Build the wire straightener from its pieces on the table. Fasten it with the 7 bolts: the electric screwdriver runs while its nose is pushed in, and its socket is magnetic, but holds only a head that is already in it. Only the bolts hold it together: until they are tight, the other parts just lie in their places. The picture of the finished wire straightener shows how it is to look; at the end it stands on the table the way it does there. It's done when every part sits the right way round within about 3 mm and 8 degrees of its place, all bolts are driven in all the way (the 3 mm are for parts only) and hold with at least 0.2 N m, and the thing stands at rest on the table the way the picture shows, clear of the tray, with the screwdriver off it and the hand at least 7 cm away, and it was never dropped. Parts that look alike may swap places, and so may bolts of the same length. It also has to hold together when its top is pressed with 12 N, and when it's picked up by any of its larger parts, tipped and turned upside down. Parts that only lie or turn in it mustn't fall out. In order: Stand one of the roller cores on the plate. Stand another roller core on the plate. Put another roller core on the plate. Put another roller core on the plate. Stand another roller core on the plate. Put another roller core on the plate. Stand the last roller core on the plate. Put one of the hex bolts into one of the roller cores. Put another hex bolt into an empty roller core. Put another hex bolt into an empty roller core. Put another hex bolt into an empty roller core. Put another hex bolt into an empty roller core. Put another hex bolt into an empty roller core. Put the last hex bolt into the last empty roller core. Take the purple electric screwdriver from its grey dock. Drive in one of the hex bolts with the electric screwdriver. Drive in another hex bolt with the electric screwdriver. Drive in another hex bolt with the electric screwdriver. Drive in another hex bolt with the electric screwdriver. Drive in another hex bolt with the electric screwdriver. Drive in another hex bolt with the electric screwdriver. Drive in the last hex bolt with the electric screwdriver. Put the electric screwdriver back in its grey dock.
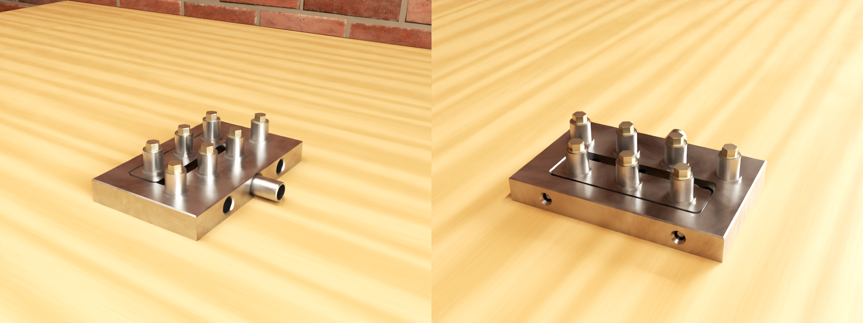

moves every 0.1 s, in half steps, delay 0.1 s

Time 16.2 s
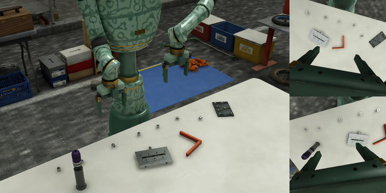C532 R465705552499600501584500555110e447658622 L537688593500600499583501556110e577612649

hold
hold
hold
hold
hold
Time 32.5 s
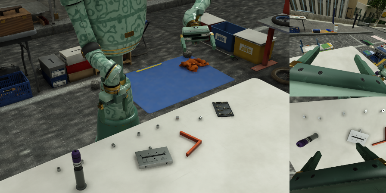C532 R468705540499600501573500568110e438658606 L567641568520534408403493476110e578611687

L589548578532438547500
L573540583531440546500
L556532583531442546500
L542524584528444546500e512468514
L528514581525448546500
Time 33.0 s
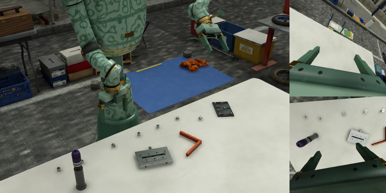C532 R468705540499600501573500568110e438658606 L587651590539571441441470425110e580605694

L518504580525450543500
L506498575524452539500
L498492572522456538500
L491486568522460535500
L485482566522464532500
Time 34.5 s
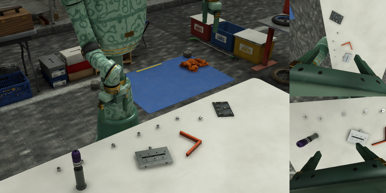C532 R468705540499600501573500568110e438658606 L579640633497600504528505404110e583588703

L493490510504496507500
L496494507
hold
L499498501
hold
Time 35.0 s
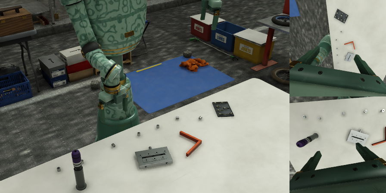C532 R468705540499600501573500568110e439658606 L578638635493600507530508405110e583587704

hold
hold
hold
R499500499499496501500
R497500494495490506500
R495500487489484509500
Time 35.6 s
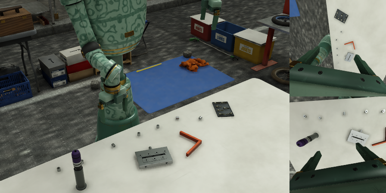C532 R468705539497600499571503571110e438658606 L578638635493600507530508405110e583587704

R495498482485476513500e491506497
R495496476479468519500
R496494472475462523500
R502490469474454528500e482504496
R510486466470446532500
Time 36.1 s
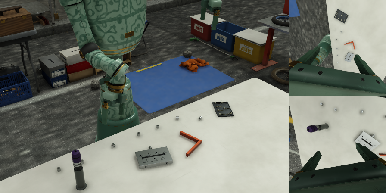C532 R468703531480594472535533588110e435659605 L578638635493600507530508405110e583587704

R519480463466438536500
R532476467463430539500e474504498
R546472475460422542500
R563470488459416546500
R582470506456410552500
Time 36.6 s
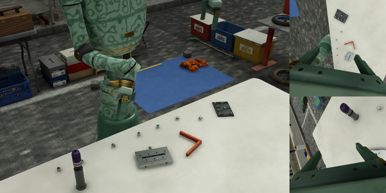C532 R481696525485566426453561564110e429660605 L578638635493600507530508405110e583587704

R598476530453404555500e462504497
R613484560451398555500
R624492598448390555500
R637486632442384553500
R642464653433382541500
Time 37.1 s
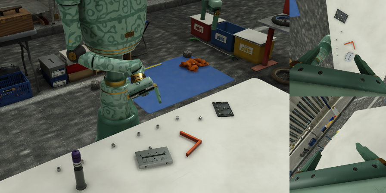C532 R515691550548528417413526459110e419661605 L578638635493600507530508405110e583587704

R638440663430386527500
R621426672427390516500e489492459
R591430683424392511500
R559444694422396509500e496486449
R525458689424400505500e501484449
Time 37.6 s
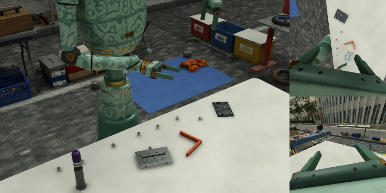C532 R541675600599502489491460409110e416658594 L578638635493600507530508405110e583587704

R495470674424404502500
R472482652422410501500
R453494626422416498500
R436510599424420499500
R424528571422424501500e518462434
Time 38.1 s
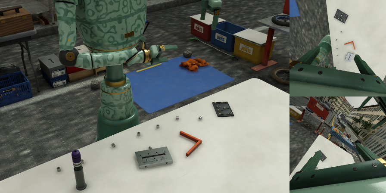C532 R531675634582519554541415467110e418652580 L578638635493600507530508405110e583587704

R418542541422430501500
R417548512426434502500e514464447
R419550487428440503500
R425548465429446502500e512466459
R432544447432450505500
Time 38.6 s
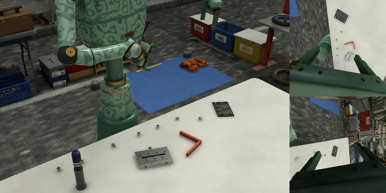C532 R507690633541569559534428560110e421643567 L578638635493600507530508405110e583587704

R440536435437456506500e510468466
R450528428441460505500
R458520425445464503500
R467510425451470503500e505476477
R472502427455476504500
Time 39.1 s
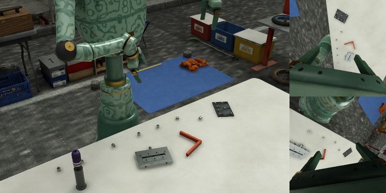C532 R494696613524594526508471595110e422635559 L578638635493600507530508405110e583587704

R478498436460478504500
R486494445468482502500
R489494454473486502500 L500500500
R492494465479490502500
R494494478486494500500
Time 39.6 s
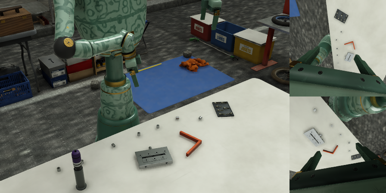C532 R490695600520598504495497600110e422631555 L578638635493600507530508405110e583587704

R497496489492498500500
R498498496
hold
hold
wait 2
R500504500e496510504 L499504501
